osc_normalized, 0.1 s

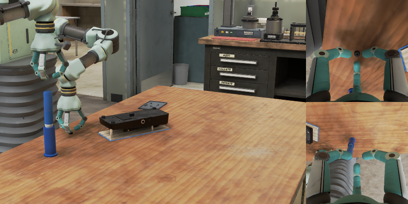R 421 -327 284, 0 0 -100, -71 -70 0, 28, tips 0 -22 133, 19 11 132, -19 11 132. L 345 -57 13, 0 0 -100, 71 71 0, 28, tips 0 22 132, 19 -11 132, -19 -11 133. Base. Camera 1161 -1546 576, -29 92 -26, 95 30 0

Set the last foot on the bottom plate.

[0.000, 0.000, 0.000, 0.000, 0.000, 0.000, 0.60, 0.000, 0.000, 0.000, 0.000, 0.000, 0.000, 0.000, 0.000, 0.000, -0.002, 0.001, -0.010, 0.000, 0.000, 0.000, 0.60, 0.000, 0.000, 0.000, 0.000, 0.000, 0.000, 0.000, 0.000, 0.000, 0.000, 0.000, 0.000]
